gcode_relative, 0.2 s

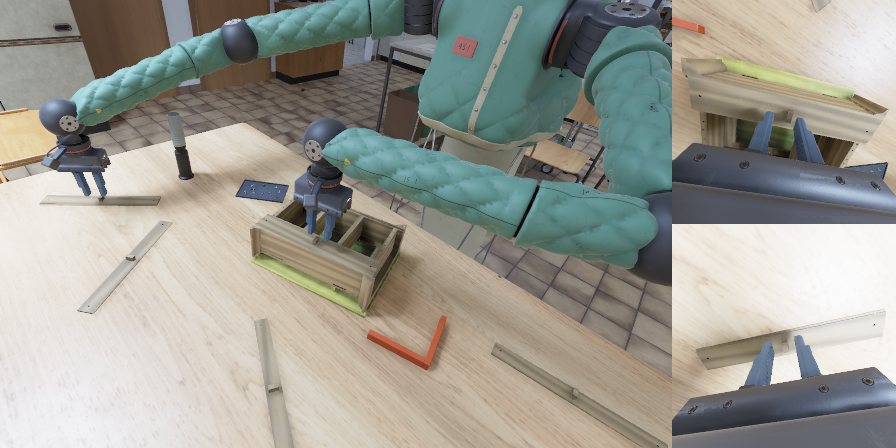R 962 -608 43, -1 0 -100, 78 -62 -1, 30. L 679 -11 141, 0 0 -100, 29 -96 0, 30. Base. Camera 1088 380 621, -59 -50 -63, -70 71 9

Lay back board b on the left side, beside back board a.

T1 G91 G1 X-4.6 Y-8.4 Z-15.1
T2 G91 G1 X-8.4 Y35.6 Z10.6 A0.1 B0.0 C-0.5 S29.5
M100 (base) 0.0 0.1 0.0
